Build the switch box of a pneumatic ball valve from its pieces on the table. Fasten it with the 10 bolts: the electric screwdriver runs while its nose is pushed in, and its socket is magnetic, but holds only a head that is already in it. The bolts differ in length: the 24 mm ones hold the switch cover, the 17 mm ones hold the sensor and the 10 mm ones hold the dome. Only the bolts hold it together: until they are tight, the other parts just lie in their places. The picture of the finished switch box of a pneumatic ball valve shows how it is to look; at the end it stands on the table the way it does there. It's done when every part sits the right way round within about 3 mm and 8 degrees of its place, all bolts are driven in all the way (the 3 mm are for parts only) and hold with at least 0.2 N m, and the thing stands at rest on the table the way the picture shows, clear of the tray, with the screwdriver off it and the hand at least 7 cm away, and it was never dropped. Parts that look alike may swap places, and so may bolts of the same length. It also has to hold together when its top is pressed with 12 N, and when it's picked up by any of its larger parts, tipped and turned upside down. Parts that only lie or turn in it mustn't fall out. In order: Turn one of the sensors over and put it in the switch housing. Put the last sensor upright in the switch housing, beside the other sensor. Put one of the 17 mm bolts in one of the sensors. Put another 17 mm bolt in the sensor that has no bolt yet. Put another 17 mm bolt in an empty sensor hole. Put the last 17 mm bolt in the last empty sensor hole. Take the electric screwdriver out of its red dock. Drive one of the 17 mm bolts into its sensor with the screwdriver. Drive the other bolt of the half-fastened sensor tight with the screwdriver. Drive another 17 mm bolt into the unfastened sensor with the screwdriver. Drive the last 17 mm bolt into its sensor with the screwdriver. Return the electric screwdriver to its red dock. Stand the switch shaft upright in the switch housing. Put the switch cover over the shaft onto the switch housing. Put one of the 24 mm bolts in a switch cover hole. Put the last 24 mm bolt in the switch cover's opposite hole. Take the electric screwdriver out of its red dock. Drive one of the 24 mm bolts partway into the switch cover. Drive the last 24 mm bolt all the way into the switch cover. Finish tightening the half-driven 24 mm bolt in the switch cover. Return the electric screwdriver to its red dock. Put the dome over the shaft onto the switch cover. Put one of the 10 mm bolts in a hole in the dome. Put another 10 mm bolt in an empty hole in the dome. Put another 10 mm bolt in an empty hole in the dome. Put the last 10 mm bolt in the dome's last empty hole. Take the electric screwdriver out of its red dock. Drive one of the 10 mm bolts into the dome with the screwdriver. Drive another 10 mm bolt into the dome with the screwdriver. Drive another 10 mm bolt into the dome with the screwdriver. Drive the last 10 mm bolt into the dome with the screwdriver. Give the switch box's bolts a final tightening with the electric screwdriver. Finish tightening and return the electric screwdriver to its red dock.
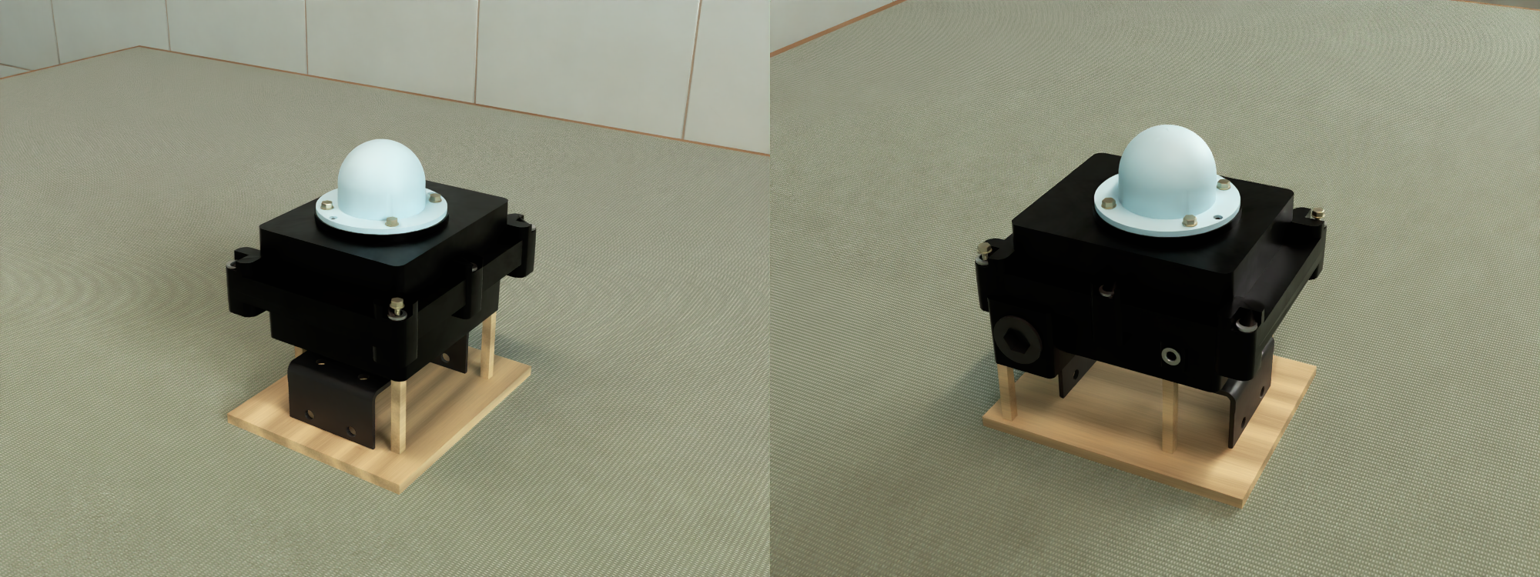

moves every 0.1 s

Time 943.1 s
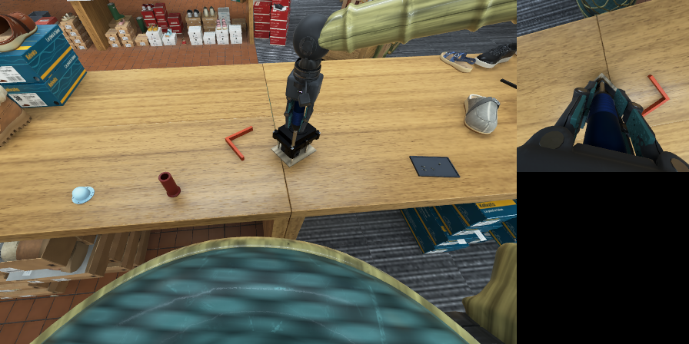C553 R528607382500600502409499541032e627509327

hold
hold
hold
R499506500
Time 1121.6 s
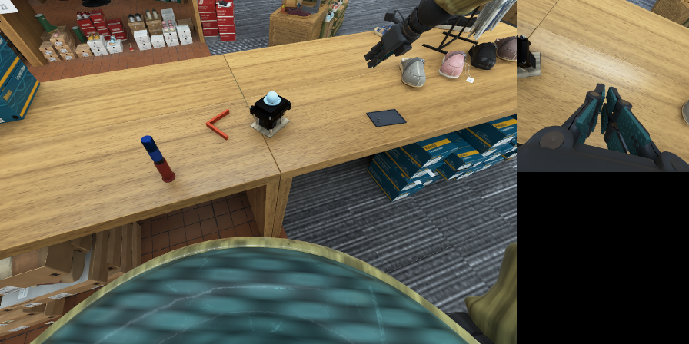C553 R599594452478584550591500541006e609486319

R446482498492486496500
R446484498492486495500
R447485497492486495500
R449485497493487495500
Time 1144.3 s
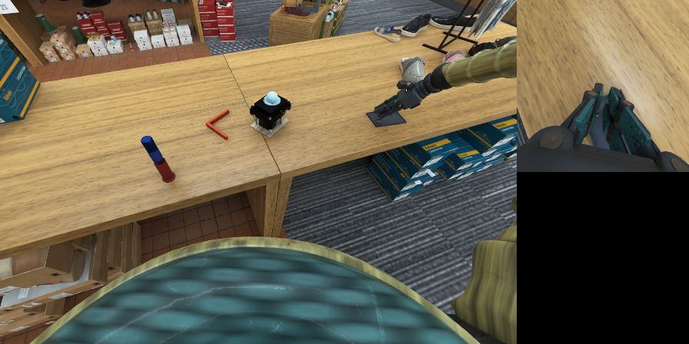C553 R632648445449583523543501590011e632534336

hold
hold
hold
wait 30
R500500499501500502500
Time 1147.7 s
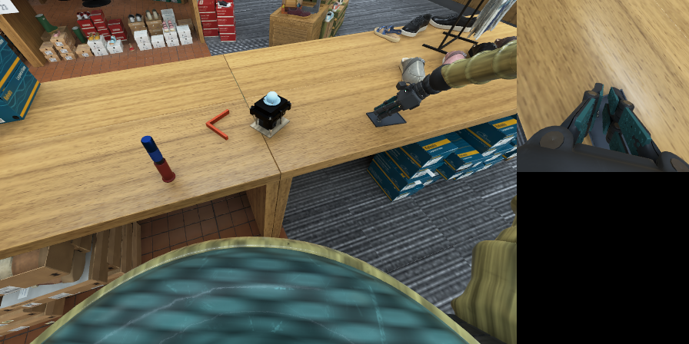C553 R631649445449583524543501590011e632534336

R501501499503500506500
R504502499505501510500
R506502499507501513500
R506502498507500514500
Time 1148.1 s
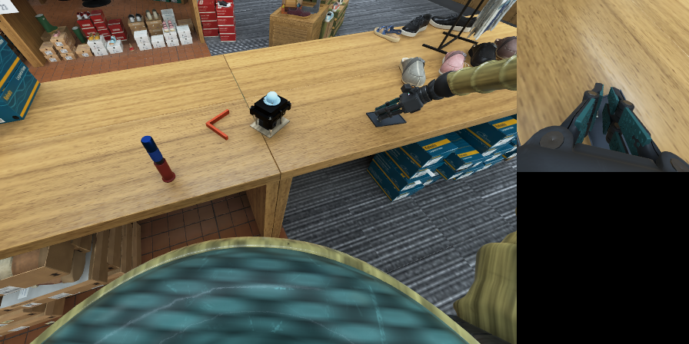C553 R633650445439574529544500590011e639541332

R505502497507500514500
R504502497507500514500
R505502498507500514500
R505503498506500512500
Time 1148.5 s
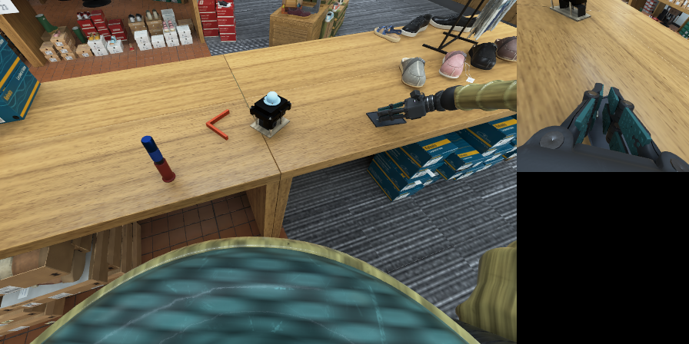C553 R635651444427559535543500590011e648553327

R504502498505501509500
R502500499503501505500
hold
hold
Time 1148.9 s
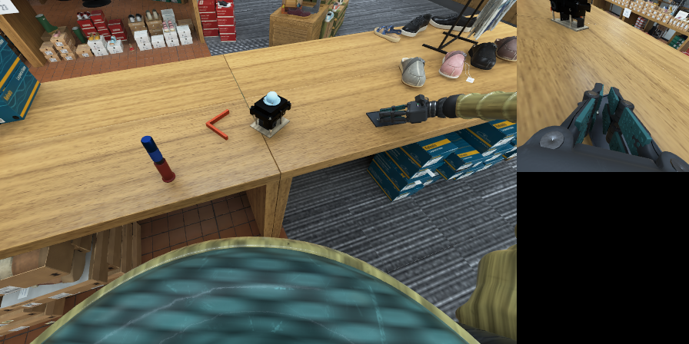C553 R636652443422549538544500590011e650558325

hold
hold
R499500500
R498501500
R498503500
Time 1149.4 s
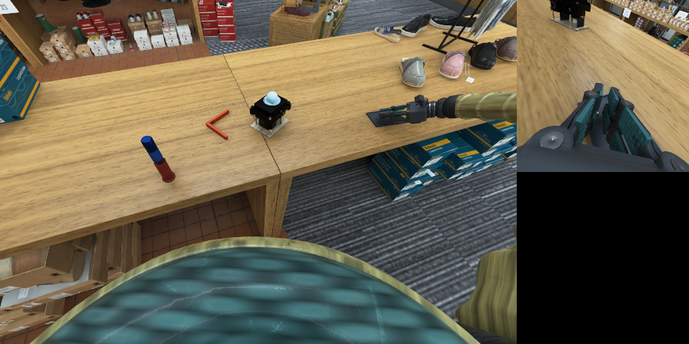C553 R636652444422549538544500590011e650559325

R498503499
R499503499
R499502499
R499502500
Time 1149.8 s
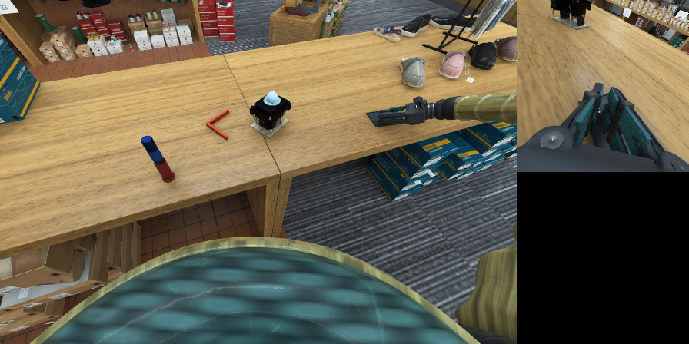C553 R636654443422549538544500590011e650560325

R499501500
hold
hold
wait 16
R499499500500500500494
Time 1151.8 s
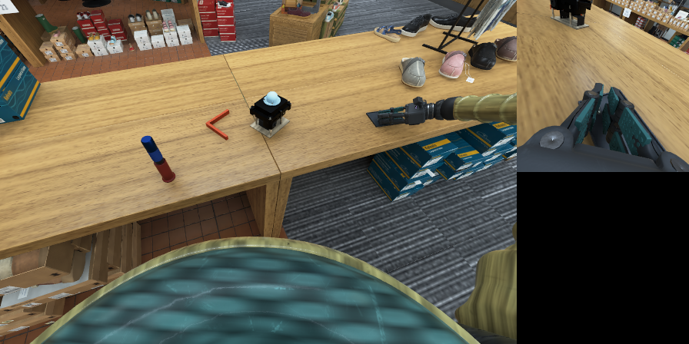C553 R636654443422549538544500590011e650560326

hold
hold
hold
R499498499
R500494499
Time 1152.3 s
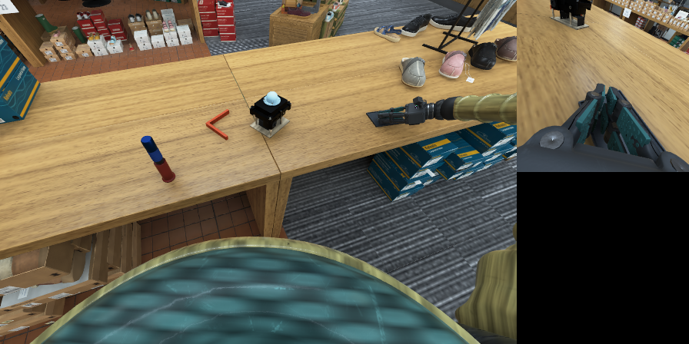C553 R636654443421549538544500590006e650560325

R500491500
R499491500
R499492500
hold
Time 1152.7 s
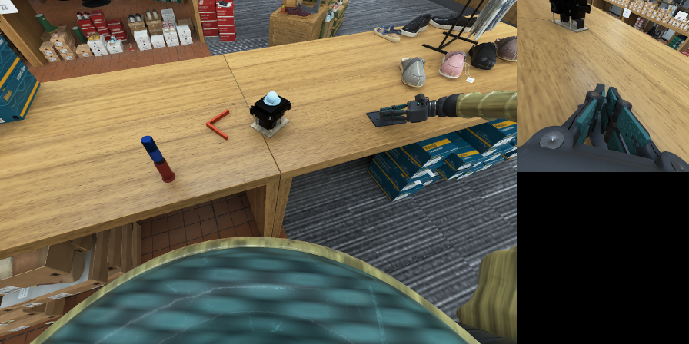C553 R636651443422549538544500590006e650557324

hold
hold
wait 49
R497498500
R487496501499502498500
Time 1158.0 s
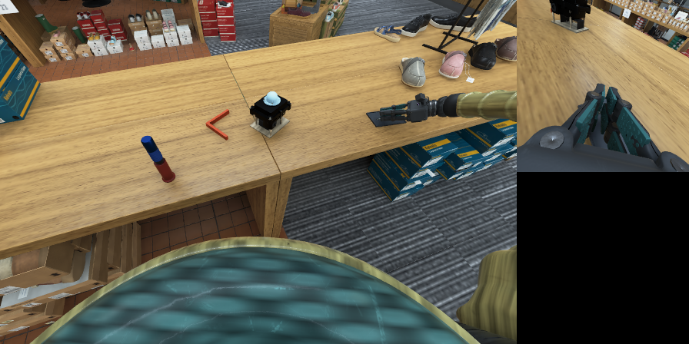C553 R636650443421549538544500590006e650557324

R476493501497505495500
R464488502495508491500
R455485502494509489500
R451483502493510489500
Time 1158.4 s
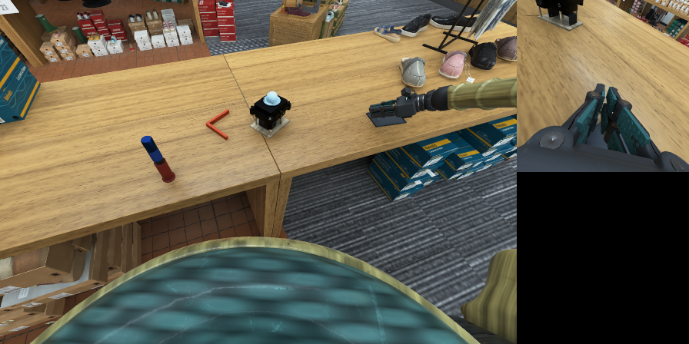C553 R621646445432559543553500585006e648542323

R452484501492510489500e469445509
R452483502492510489500
R451482504491510489500
R452481505491511489500
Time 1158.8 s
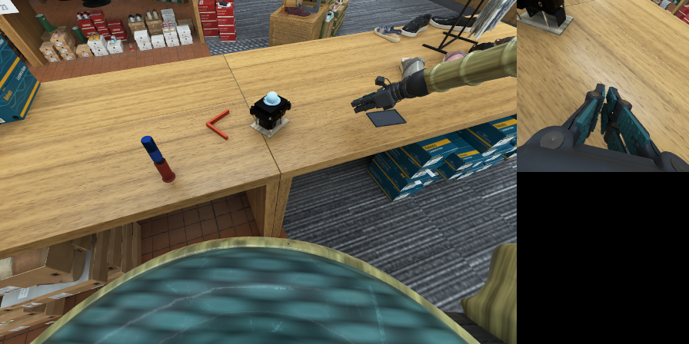C553 R601640445449574544566500575006e632519328

R452481505491511490500e434453520
R451483505490510491500e433461518
R451484505489510491500e429466518
R452484506489511491500e425471517
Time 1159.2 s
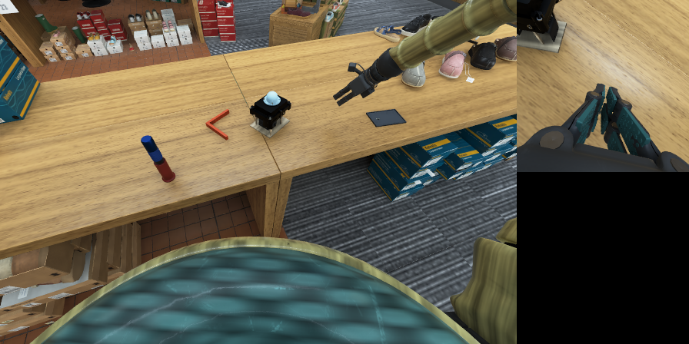C553 R581632448467586540577501564006e604501336

R452483507489511491500e422477515
R452483507488511492500e425484512
R451482507488511492500e428489510
R451484506488511493500
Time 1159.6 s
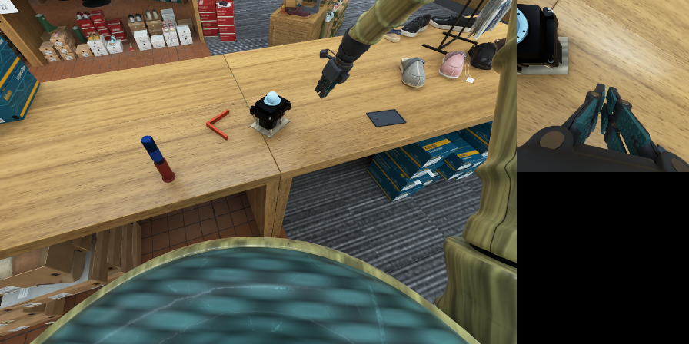C553 R560625450483594528587500550006e573494341

R451486506487511494500
R450485506487511494500
R452485506487511494500
R454486505487511495500
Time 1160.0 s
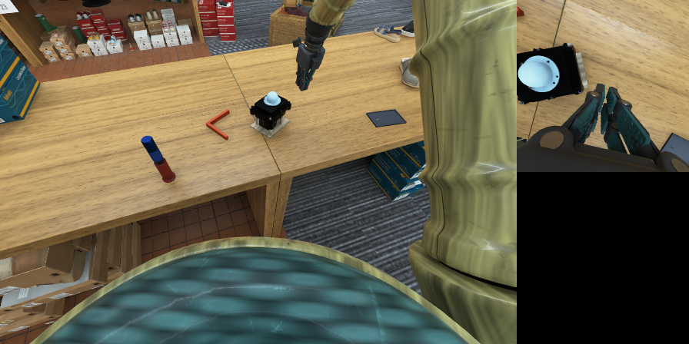C553 R540618453496599512594500535006e543497344

R454489506487511496500
R454496506486511497500
R454505505486511497500e482538519
R460515505488509498500e495541521
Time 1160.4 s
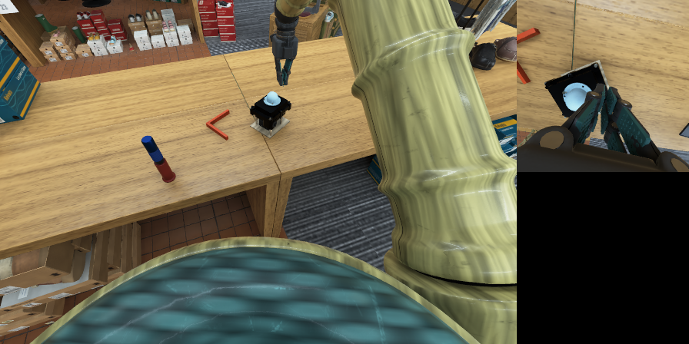C553 R520616455502600492598500519006e528510350

R469520504491507499500e501539519
R482521502495505500500
R493516501
R499508500
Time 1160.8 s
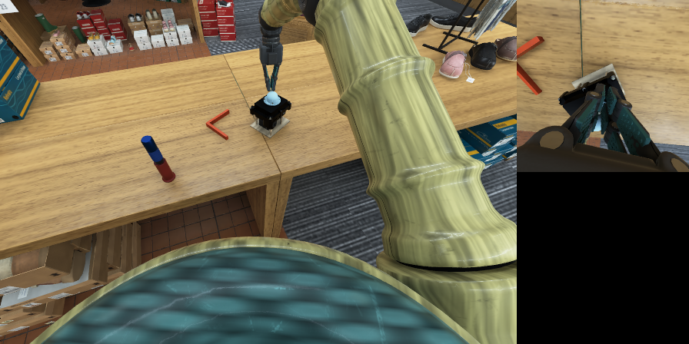C553 R511623456503598483599499511006e527522356

hold
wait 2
R500500500
hold
hold
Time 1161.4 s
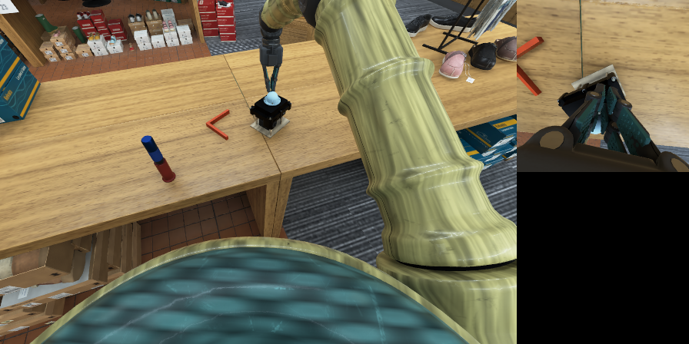C553 R510625456502599483599500511006e528522356

hold
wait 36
R500501499
R501502499
R501504499
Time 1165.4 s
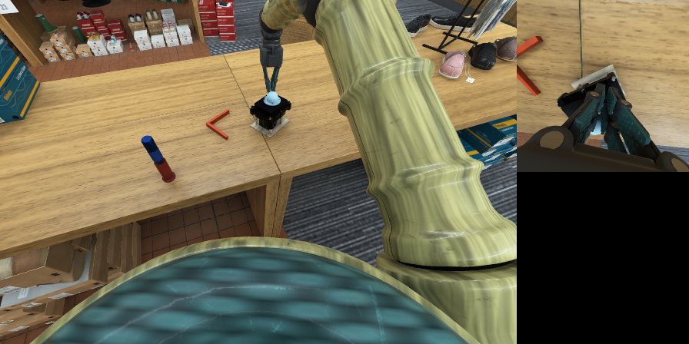C553 R511625456502599483599500511006e528522356

R501504500
hold
R500501500
R500501499
